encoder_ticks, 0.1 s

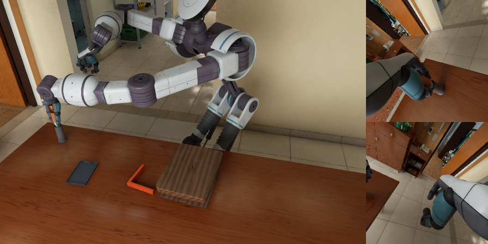R joints 142 75 -105 130 -117 105 -71, 592 -418 274, 0 0 -100, 50 -86 -1, 16, tips 24 32 134, 26 84 135, 9 54 93. L joints 113 -4 -86 47 -80 61 139, 854 -277 131, 5 10 -99, -6 99 9, 24, tips 21 -35 152, 33 -79 154, 8 -78 154. Torso joints 397. Base. Camera 1057 1145 971, -48 -68 -56, -81 59 -2
3659,2904,851,3526,720,3239,1240,16,24,32,134,26,84,135,9,54,93,3336,1997,1066,2579,1133,2744,3624,24,21,-35,152,33,-79,154,8,-78,154,397,0,0,2048

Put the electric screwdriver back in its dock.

3660,2905,851,3527,720,3239,1241,17,24,32,134,26,84,135,9,54,93,3333,1997,1065,2578,1131,2741,3623,8,23,-58,146,31,-67,150,8,-68,149,397,0,0,2048
